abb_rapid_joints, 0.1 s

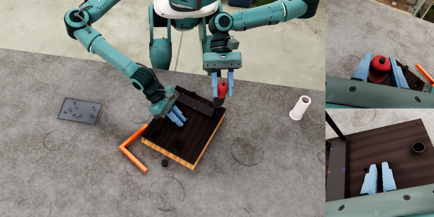R joints 85 47 -98 94 -86 34 -12, 571 -114 826, 41 58 -70, 82 -57 1, 11. L joints 103 17 -92 96 -134 78 80, 594 2 1012, 84 -4 -54, -7 -100 -2, 34. Torso joints 274. Base. Camera 1154 -239 1830, -54 6 -84, 10 100 0
T_ROB_R: MoveAbsJ [85.4,46.6,-98.0,93.9,-85.6,33.8,-12.4], vmax, fine, tool0;
T_ROB_R: g_MoveTo 11.4;
T_ROB_L: MoveAbsJ [103.0,17.1,-92.1,96.0,-133.7,77.7,80.0], vmax, fine, tool0;
T_ROB_L: g_MoveTo 33.9;
Set_torso [274.3];
Set_base [0.0,0.0,0.0];

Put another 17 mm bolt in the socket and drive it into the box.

T_ROB_R: MoveAbsJ [84.2,45.0,-99.4,92.0,-85.9,34.8,-12.8], vmax, fine, tool0;
T_ROB_L: MoveAbsJ [102.6,17.5,-92.4,94.2,-133.7,77.0,78.7], vmax, fine, tool0;
T_ROB_L: g_MoveTo 9.8;
Set_torso [273.1];
